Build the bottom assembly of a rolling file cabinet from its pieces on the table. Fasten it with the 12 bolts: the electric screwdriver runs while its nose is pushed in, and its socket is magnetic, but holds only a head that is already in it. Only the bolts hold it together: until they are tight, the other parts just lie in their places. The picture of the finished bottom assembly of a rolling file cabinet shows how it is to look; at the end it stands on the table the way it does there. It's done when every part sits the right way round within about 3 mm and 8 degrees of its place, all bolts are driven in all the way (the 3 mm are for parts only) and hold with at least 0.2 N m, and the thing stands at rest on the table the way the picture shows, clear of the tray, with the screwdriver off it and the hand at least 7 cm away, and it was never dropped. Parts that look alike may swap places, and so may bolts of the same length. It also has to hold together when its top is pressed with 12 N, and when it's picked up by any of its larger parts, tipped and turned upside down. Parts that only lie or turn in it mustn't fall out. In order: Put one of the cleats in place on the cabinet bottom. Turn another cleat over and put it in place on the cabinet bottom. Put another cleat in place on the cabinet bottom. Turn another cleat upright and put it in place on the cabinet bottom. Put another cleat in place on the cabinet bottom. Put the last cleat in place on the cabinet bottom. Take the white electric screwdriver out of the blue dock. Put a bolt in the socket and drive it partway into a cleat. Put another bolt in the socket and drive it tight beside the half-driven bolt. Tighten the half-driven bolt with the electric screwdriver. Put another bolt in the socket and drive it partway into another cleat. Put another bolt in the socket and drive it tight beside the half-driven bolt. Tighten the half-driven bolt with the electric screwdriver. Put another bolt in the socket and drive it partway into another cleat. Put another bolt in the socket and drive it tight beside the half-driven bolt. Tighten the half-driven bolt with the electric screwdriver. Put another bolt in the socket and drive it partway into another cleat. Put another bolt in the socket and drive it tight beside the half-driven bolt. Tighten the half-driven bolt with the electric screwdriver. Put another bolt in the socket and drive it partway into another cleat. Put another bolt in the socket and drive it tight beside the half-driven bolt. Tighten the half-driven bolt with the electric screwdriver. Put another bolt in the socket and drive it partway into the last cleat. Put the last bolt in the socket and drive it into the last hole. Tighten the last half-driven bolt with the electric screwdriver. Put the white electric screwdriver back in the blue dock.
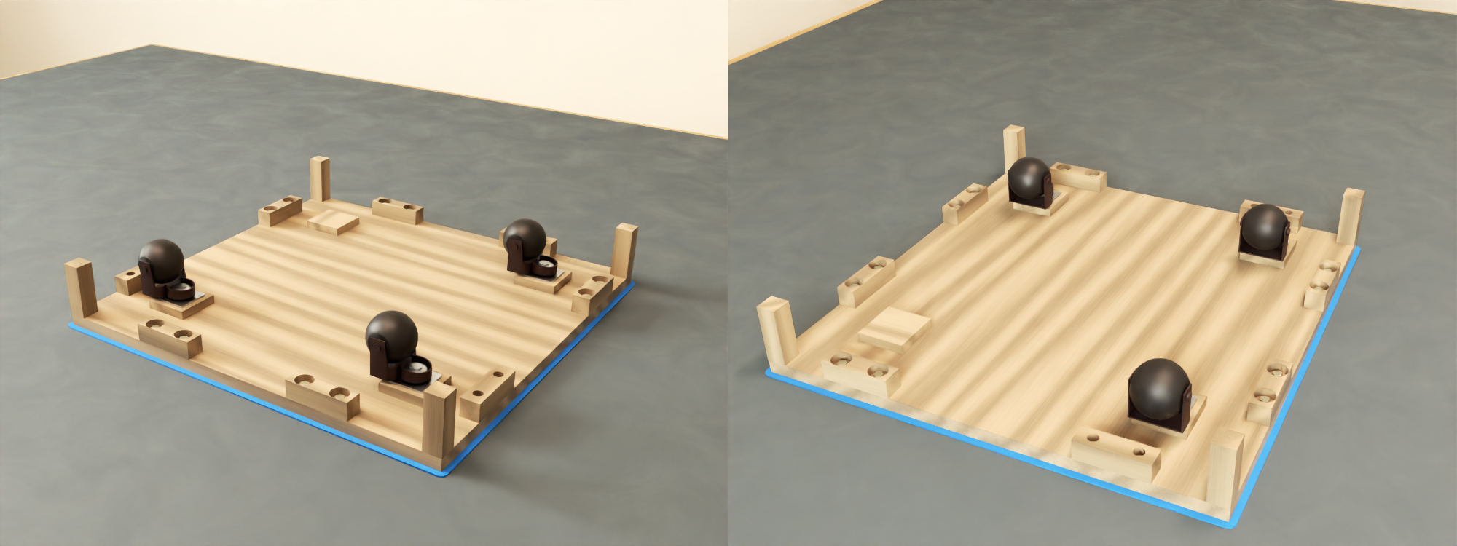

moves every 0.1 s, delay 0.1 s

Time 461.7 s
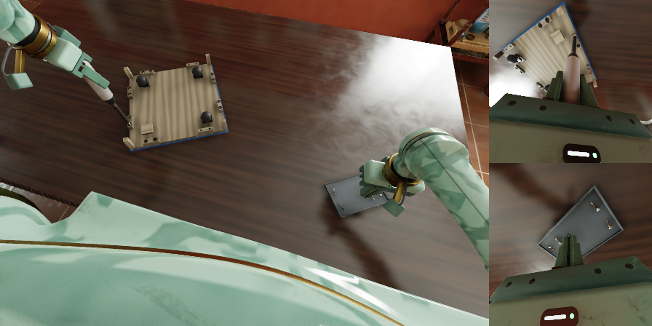C564 R575632296499600500403500524003e607585232 L407592354514595527411501545030e363525278

hold
L500499498
L502499497
L503499498
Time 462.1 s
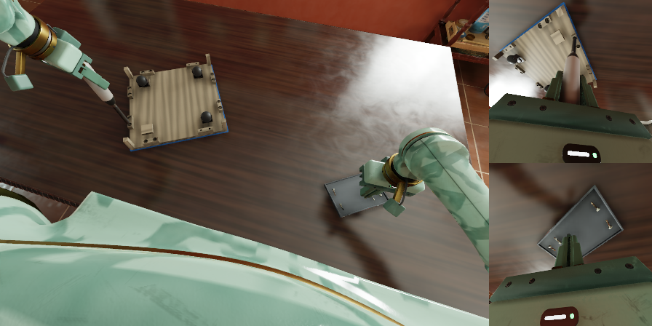C564 R575632296499600500403500524003e607585232 L407592354514595527411501545030e363525278

L502499501
hold
L499500501
L498500500
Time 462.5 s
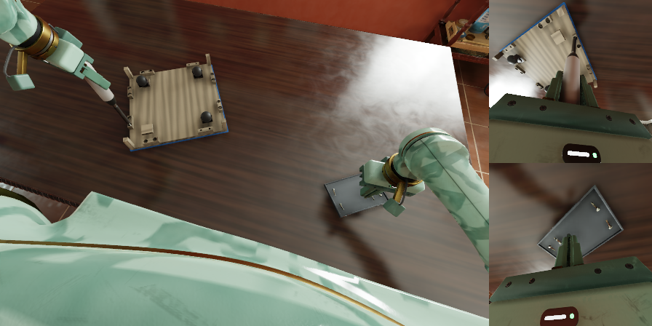C564 R575632296499600500403500524003e607585232 L407592354514595527411500545030e363525278

L498500499
L500500498
hold
L501500499
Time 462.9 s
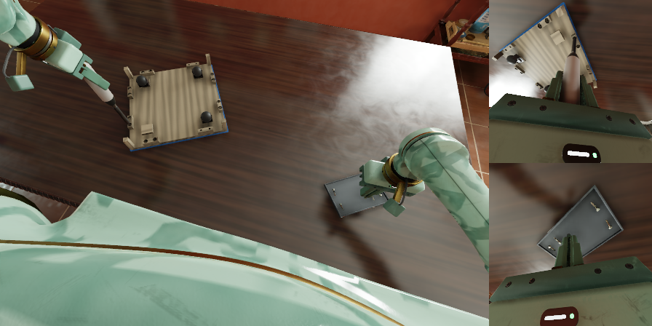C564 R575632296499600500403500524003e607585232 L407593354514595527411501545030e363525278

hold
hold
hold
hold
hold
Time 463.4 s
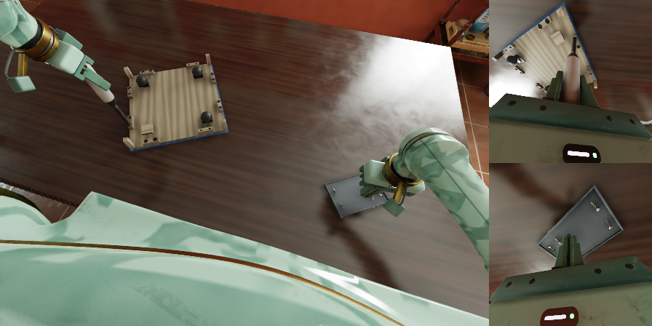C564 R575632296499600500403500524003e607585232 L407593354514595527411501545030e363525278

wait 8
L500499499
L501501499
L501502500
hold
L500500500
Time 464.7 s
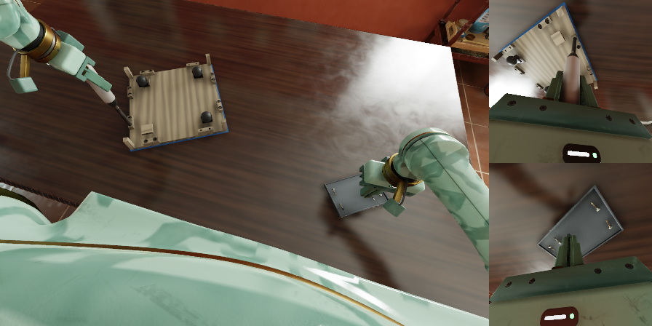C564 R575632296499600500403500524003e607585232 L407594354514595527411501545030e363526278

L500500500
L500500500
hold
L500499500
L499499500
L498499500
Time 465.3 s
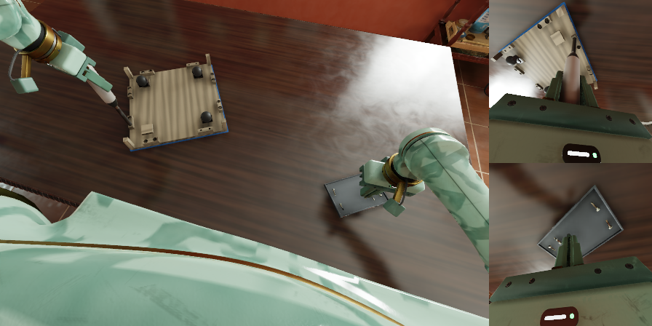C564 R575632296499600500403500524003e607585232 L407594354514595527411501545030e363526279

L498499498
L499499497
L501499497
L502499498
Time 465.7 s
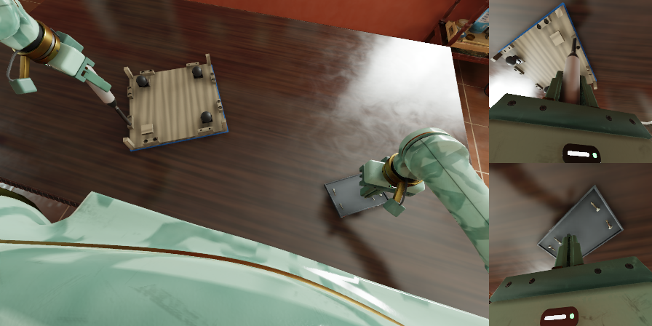C564 R575632296499600500403500524003e607585232 L407594354514595527411501545030e363525278

L502499500
hold
L500499502
hold
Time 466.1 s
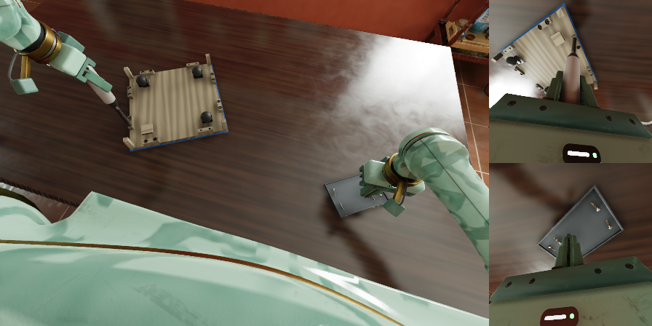C564 R575632296499600500403500524003e607585232 L407594354514595526411501545030e363526278

L499500501
L498500500
L499500499
L500500498
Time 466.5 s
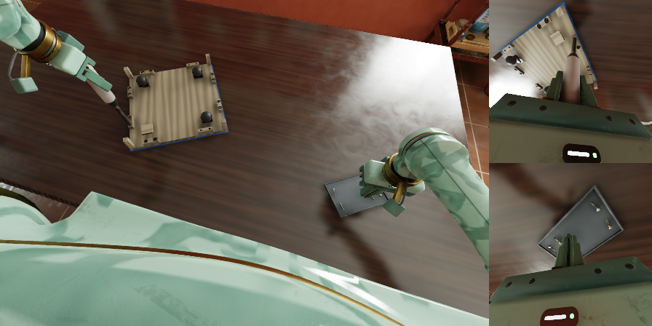C564 R575632296499600500403500524003e607585232 L407594354515595527411501545030e363526279

L501501497
hold
hold
hold
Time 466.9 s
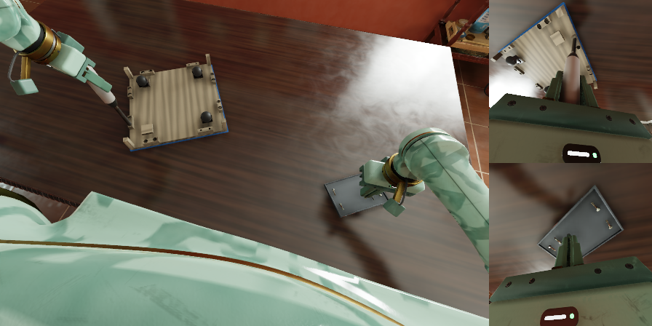C564 R575632296499600500403500524003e607585232 L407594354514595527411500545030e363525278

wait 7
L500500500
L500499500
L500498500
L500497500
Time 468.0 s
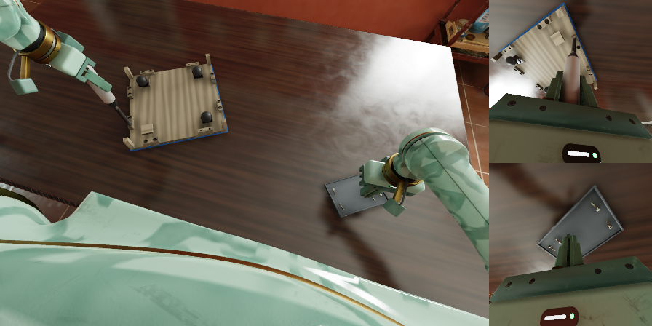C564 R575632296499600500403500524003e607585232 L407594354514595527411501545030e363525278

hold
L500497500
hold
hold
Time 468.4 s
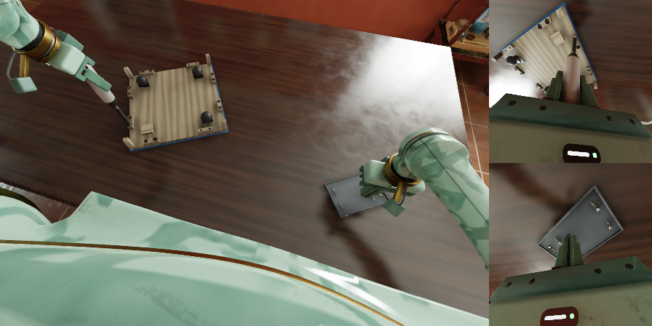C564 R575632296499600500403500524003e607585232 L407594354514595527411501545030e363526278

L500500499
L499500499
L498500499
hold
L500499498
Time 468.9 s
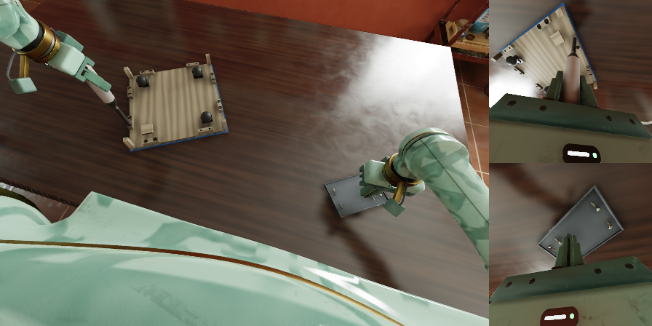C564 R575632296499600500403500524003e607585232 L407594354514595527411501545030e363525278

L502498498
hold
L502499500
L501499501
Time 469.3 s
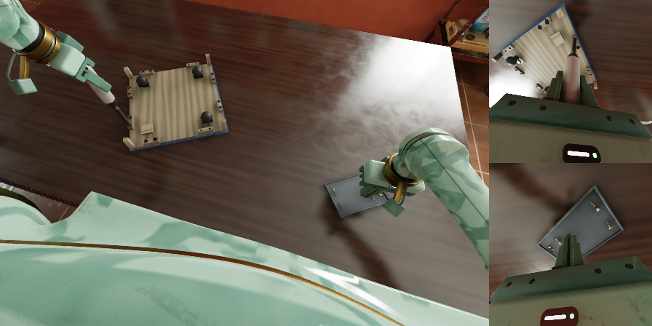C564 R575632296499600500403500524003e607585232 L407594354514595527411501545030e363525278

L500499501
L499499501
L498499500
L498499498
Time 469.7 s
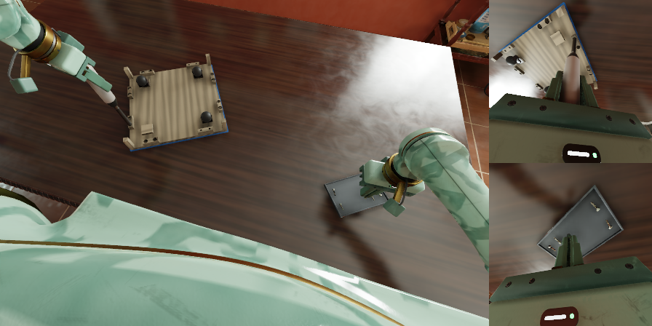C564 R575632296499600500403500524003e607585232 L407594354514595527411501545030e363526279

L499498497
L501499497
hold
hold
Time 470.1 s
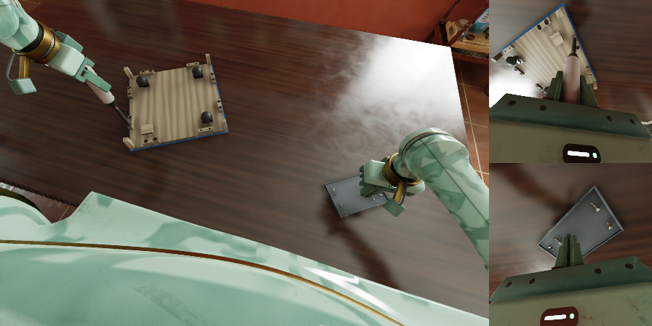C564 R575632296499600500403500524003e607585232 L407594354514595527411501545030e363525278

L500499500
hold
L500500500
hold
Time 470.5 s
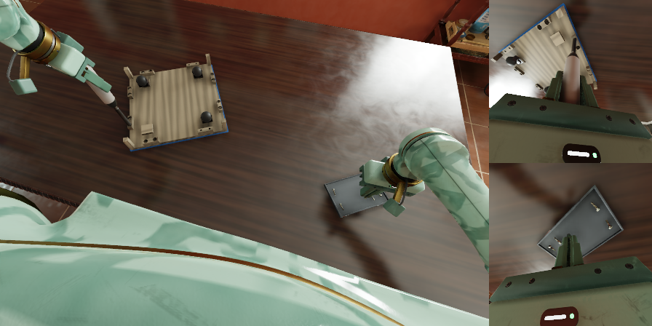C564 R575632296499600500403500524003e607585232 L407594354514595527411501545030e363525278

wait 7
L500499500
L500498500
L500497500
hold
L500497500
L500497501
L500498500
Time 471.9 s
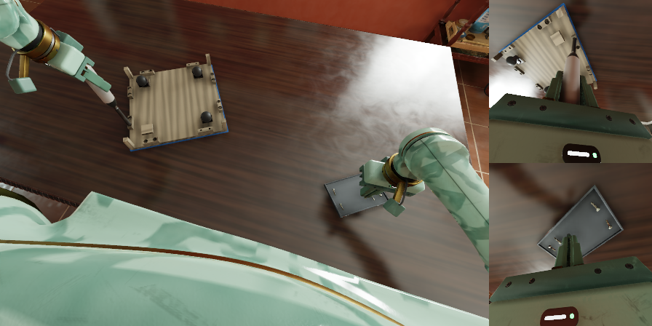C564 R575632296499600500403500524003e607585232 L407594354514595527411501545030e363525278

hold
L500500499
L501500499
hold
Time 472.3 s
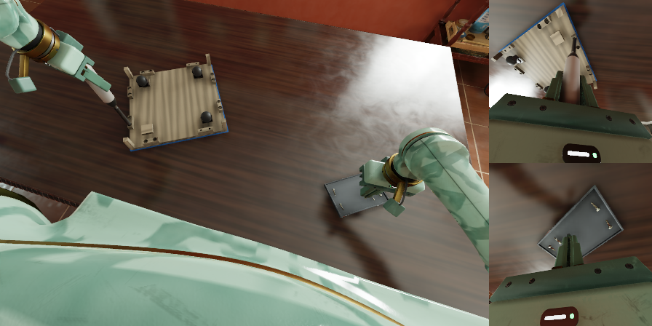C564 R575632296499600500403500524003e607585232 L407594354514595527411501545030e363525278

L502499498
L502499499
L501499501
L500499502
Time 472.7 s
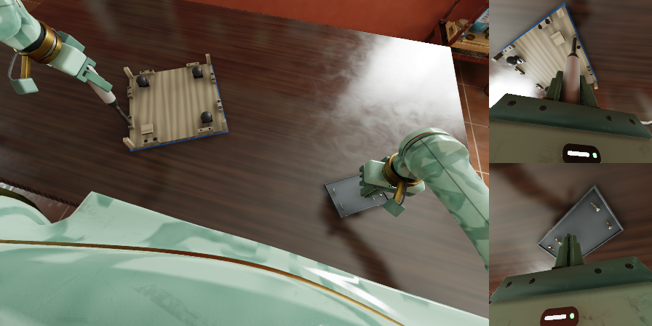C564 R575632296499600500403500524003e607585232 L407594354514595527411501545030e363526278

L498499501
L497499499
L497499497
L499499497
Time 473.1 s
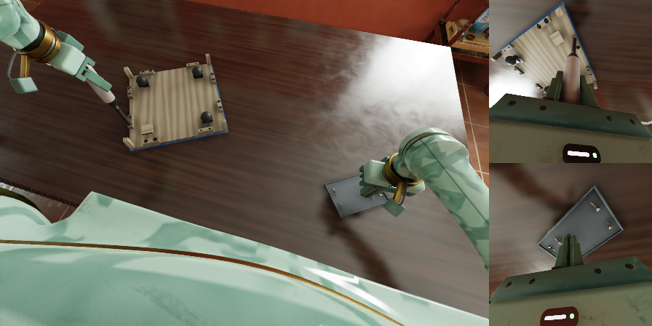C564 R575632296499600500403500524003e607585232 L407594354514595527411501545030e363526279

L501500497
hold
L502500499
L502500501
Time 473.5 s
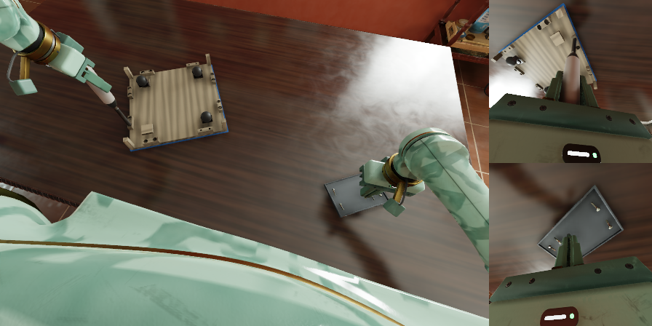C564 R575632296499600500403500524003e607585232 L407594354514595527411500545030e363525278

hold
L501500501
L500500500
L499500500
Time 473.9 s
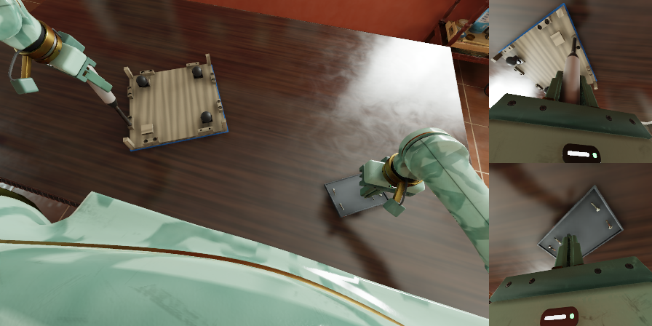C564 R575632296499600500403500524003e607585232 L407594354514595526411501545030e363526279

L498501499
hold
hold
hold
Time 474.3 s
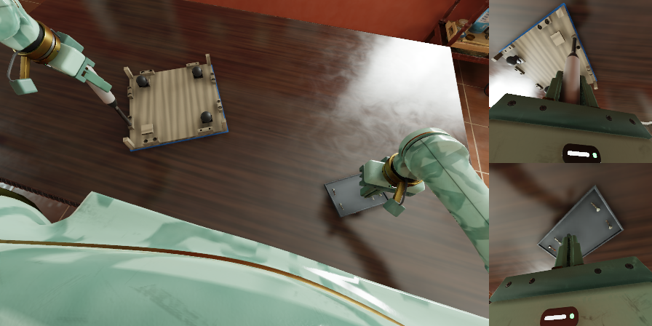C564 R575632296499600500403500524003e607585232 L407594354515595527411501545030e363525278

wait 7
L499500500
L499499500
L499498500
L500497500
L501496500
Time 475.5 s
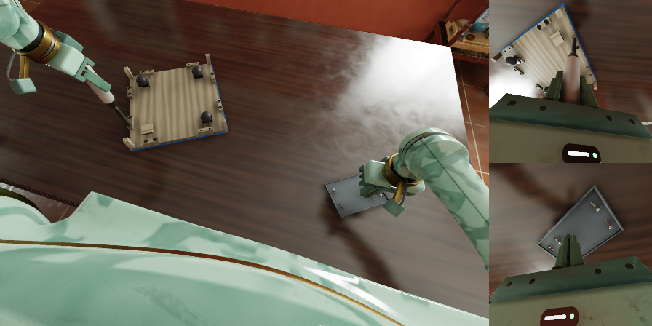C564 R575632296499600500403500524003e607585232 L407594354514595526411501545030e363525278

hold
hold
L500500500
L499500501
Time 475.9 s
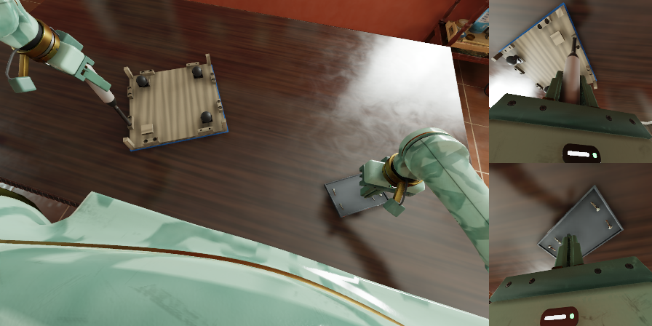C564 R575632296499600500403500524003e607585232 L407594354514595527411501545030e363525278

L499500500
L500500500
L500500500
L499499500
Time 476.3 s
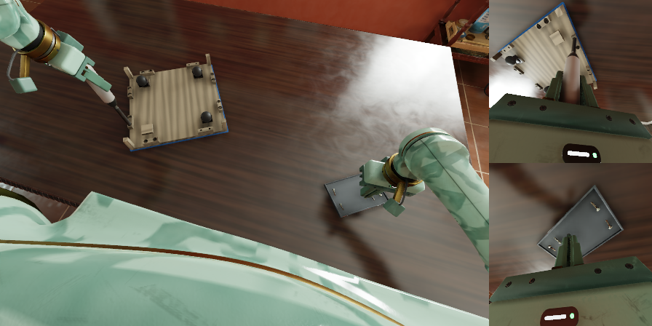C564 R575632296499600500403500524003e607585232 L407594354514595527411501545030e363526279

L499499499
L499499498
L500499497
L501499497
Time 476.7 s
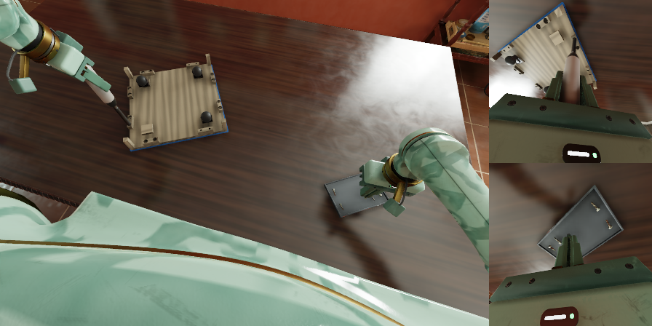C564 R575632296499600500403500524003e607585232 L406594354514595527411501545030e363525278

hold
L501499499
L501499501
L501499502
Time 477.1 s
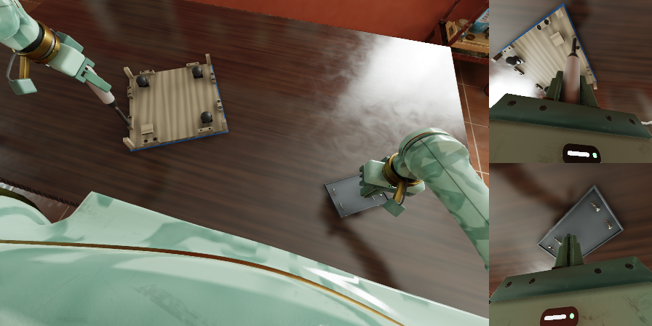C564 R575632296499600500403500524003e607585232 L407594354514595527411501545030e363525278

L499499502
L498499501
L498499499
L498499498501500501500
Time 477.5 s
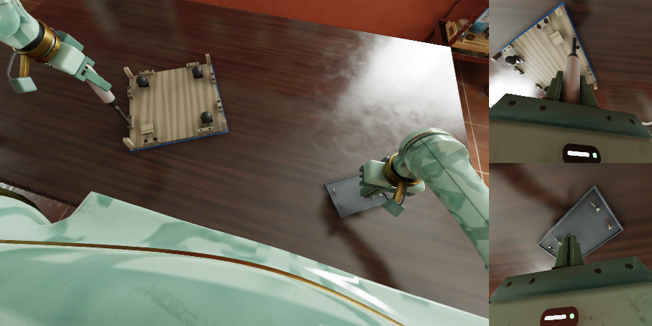C564 R575632296499600500403500524003e607585232 L406594354515595526411501545030e363526279

L500499498
L501500499
hold
hold
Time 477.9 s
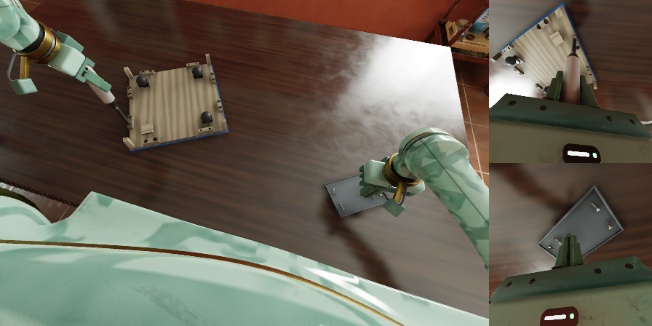C564 R575632296499600500403500524003e607585232 L407594354514595527411501545030e363525278

hold
hold
hold
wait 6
L500502500
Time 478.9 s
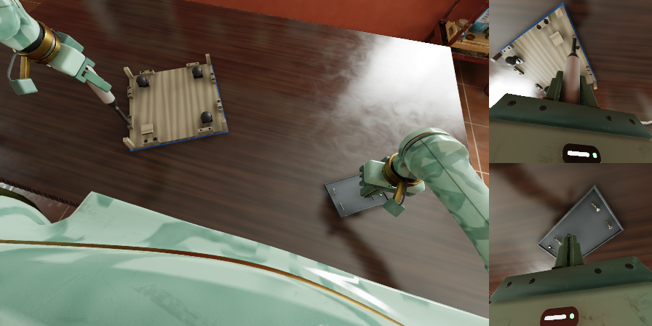C564 R575632296499600500403500524003e607585232 L407594354514595527411501545030e363525278

L500503500
L499504499
L499504499
L499504500
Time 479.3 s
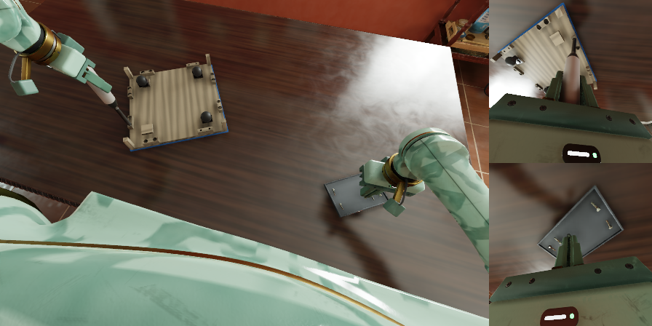C564 R575632296499600500403500524003e607585232 L407595354515595527411501545030e363525278

hold
L499503500
L499503499
hold
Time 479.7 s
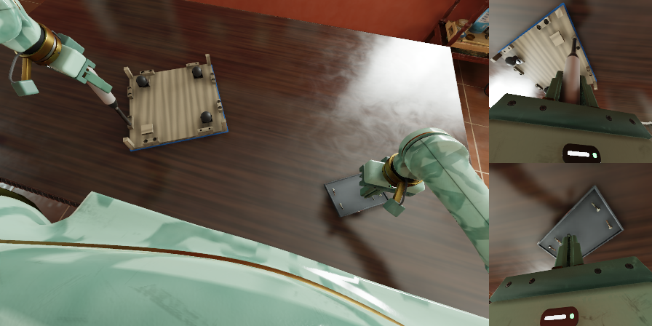C564 R575632296499600500403499524003e607585232 L407595354515595527411501545030e363525278

hold
hold
L499502500
L499500500
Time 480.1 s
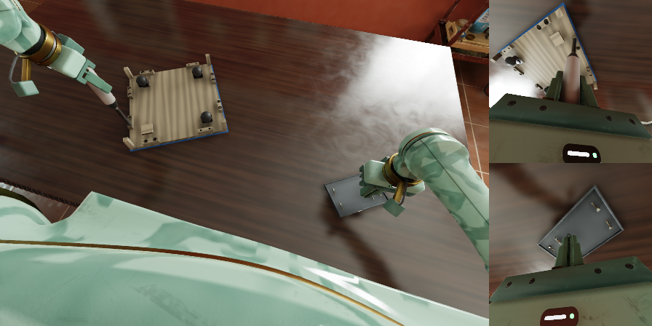C564 R575632296499600500403499524003e607585232 L407595354515595527411501545030e363525278

L499499500
hold
hold
hold
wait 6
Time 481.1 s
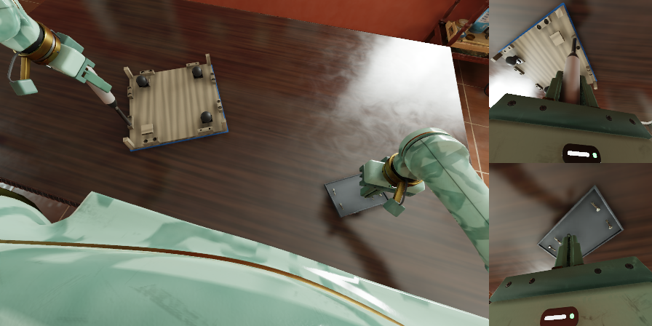C564 R575632296499600500403500524003e607585232 L407595354515595527411501545030e363525278

hold
hold
R498498500500501501500 L500498500
R495492503501504503500 L500489500
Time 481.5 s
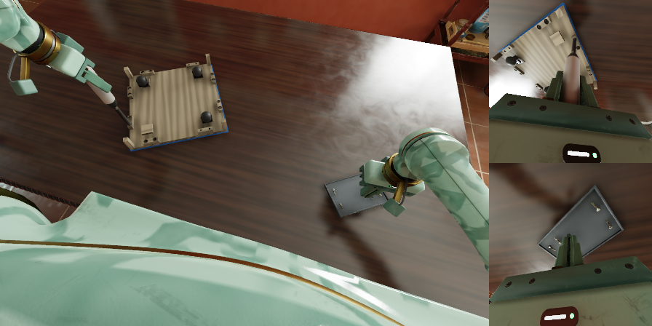C564 R575632296499600500403500524003e607585232 L407595354515595527411501545030e363525278

R490486506502508507500 L503479499
R481484509503515515500 L511475496500499500500
R472485512503521521500 L523478494
R468488515502524524500e490510496 L537485490
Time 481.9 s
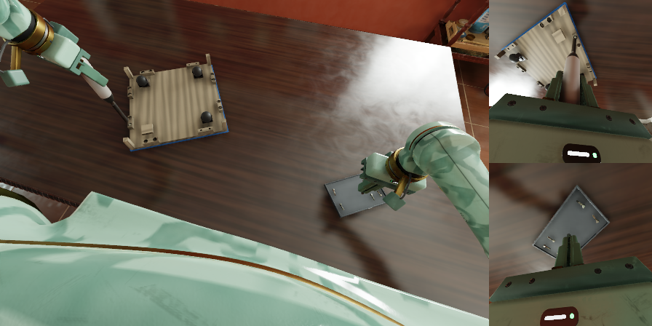C564 R571627299488599503407488536003e608585233 L409588353514595527410500544030e363524278

R468490517500524525500 L547489487500499500500
R468491516498523526500 L550489487
R466492516496522527500e481517496 L550488488500499500500
R465493516494522528500 L550488487500499499500e519528534
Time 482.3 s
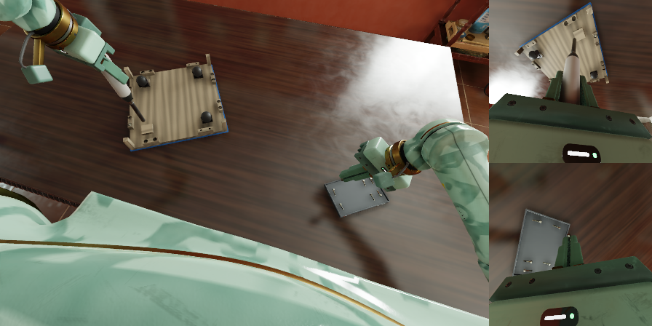C564 R557623306457589512435459564003e603589232 L426583348513595527410500543030e365532285

R465493516493520528500 L550489486500499499500
R464494514491518528500 L550488486500499500500
R463494513489517528500e471516498 L550489487500499500500
R462495514488516529500 L550491487500499499500
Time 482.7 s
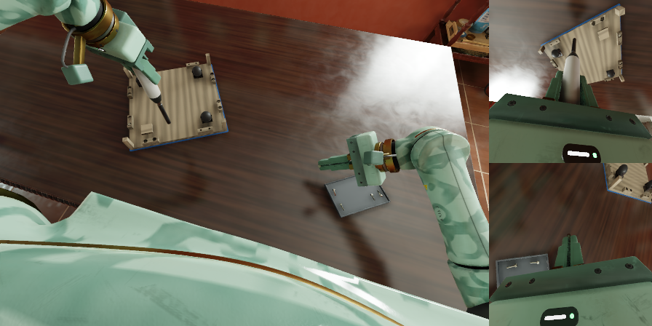C564 R542619312429567520476450583003e594596231 L447578343512595528409500542030e376543301

R460495515487514529500 L550494485500499499500
R460494515486511530500 L551492486500499499500
R461492515485509530500e465511508 L552490487500499499500
R463490516485507529500 L551489486500499500500
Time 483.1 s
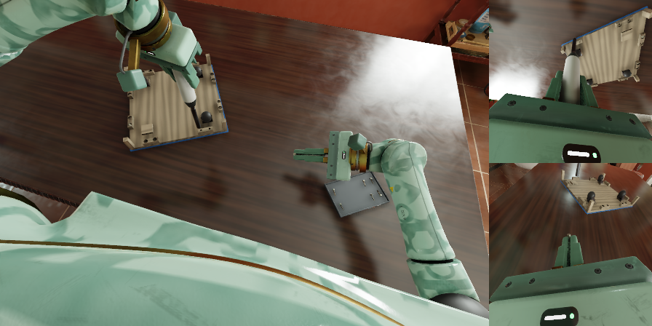C564 R526617319411537526513465593003e581602232 L469575337512595528408500540030e394545317

R466490514486505526500 L550488485500499500500e553487526
R475493510489503520500 L549488486500499499500
R483495506492501514500 L548489487500499499500
R489497503495500509500 L545488487500499499500
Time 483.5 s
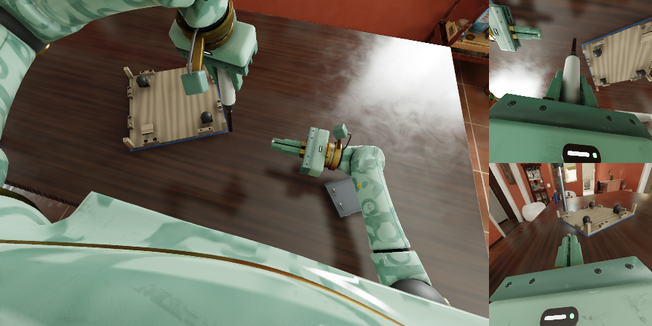C564 R513614325405507529529493596003e568605237 L490571332511595528408500539030e416539329

R494498501 L539489488500499499500e542486507
R497499500499501501500 L528492492
L518494496
L511495497
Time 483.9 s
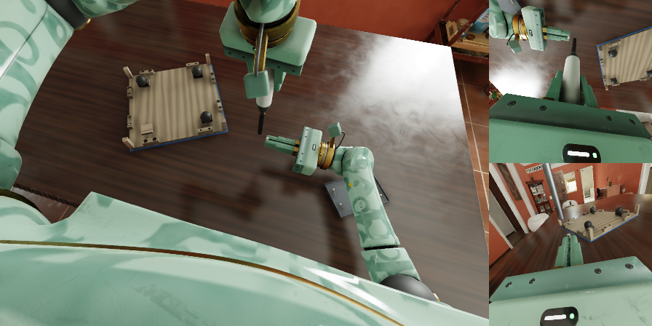C564 R509613326404501529529500596003e565605238 L507567327511595529407500537030e434532332

L506497497
hold
hold
L500499500
